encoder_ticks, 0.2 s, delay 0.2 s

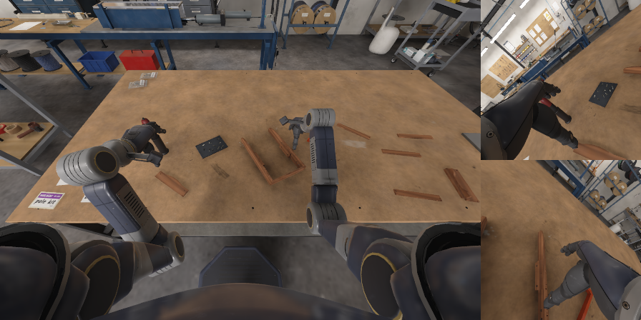R joints 13 36 -12 81 4 -78 4, 613 -244 124, 1 0 -100, 100 -8 1, 96, tips 15 -12 123, 23 106 124, 6 106 125, -10 40 66, -21 39 60. L joints 9 17 14 132 17 -95 -15, 449 270 254, 34 0 -94, -94 0 -34, 96, tips 15 12 123, 21 -106 124, 4 -106 125, -13 -107 122, -28 -104 102. Torso joints 577. Base. Head 0 55. Camera 106 0 667, 57 0 -82, 0 -100 0
2196,2453,1916,2972,2099,1155,2095,96,15,-12,123,23,106,124,6,106,125,-10,40,66,-21,39,60,2148,2242,2210,3553,2237,968,1881,96,15,12,123,21,-106,124,4,-106,125,-13,-107,122,-28,-104,102,577,0,0,2048,2047,2673

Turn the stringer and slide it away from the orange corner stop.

2190,2432,1915,2913,2090,1232,2101,96,15,-12,123,23,106,124,5,106,125,-10,40,66,-22,39,60,2148,2242,2210,3553,2237,968,1881,96,15,12,123,21,-106,124,4,-106,125,-13,-107,122,-28,-104,102,577,0,0,2048,2047,2673
